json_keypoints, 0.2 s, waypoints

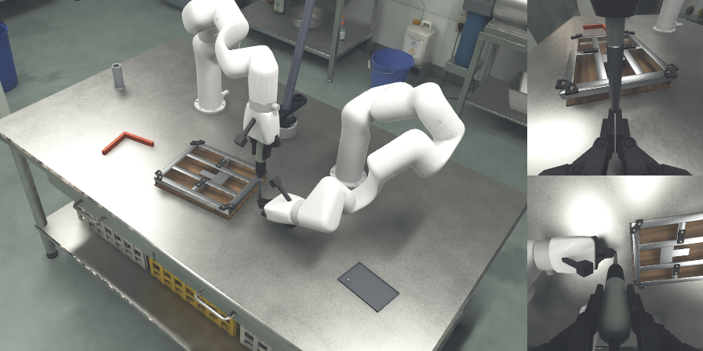R 399 205 1017, 0 1 -100, 0 -100 -1, 31. L 401 231 811, -8 -91 -41, -100 9 0, 2. Camera 1370 960 1989, -60 -46 -66, -63 78 3
{"right": {"points": [398.0, 203.8, 1136.8, 398.5, 230.7, 1017.1, 398.6, 179.9, 1016.5]}, "left": {"points": [410.5, 340.0, 860.1, 390.4, 231.8, 811.0, 411.9, 229.9, 811.0]}}

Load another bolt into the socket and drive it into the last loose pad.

{"right": {"points": [398.3, 204.3, 1135.9, 401.7, 215.3, 1016.0, 396.7, 196.0, 1015.8]}, "left": {"points": [410.6, 340.2, 860.9, 391.4, 231.8, 812.1, 411.3, 230.1, 812.1]}}
